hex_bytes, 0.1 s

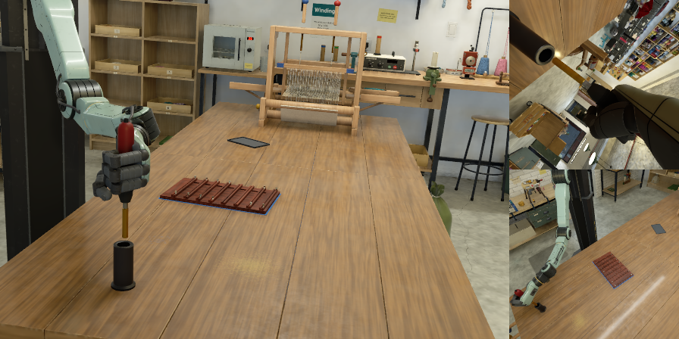R -269 332 1003, -60 8 -79, 80 11 -60, 0, tips 44 77 122, 27 50 79, 7 48 78, -13 44 74. Base. Camera 566, 2 28 96, 100 -7 0

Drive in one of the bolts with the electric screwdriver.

800800800800800800FFF800800800800800800800800800800800800800800800
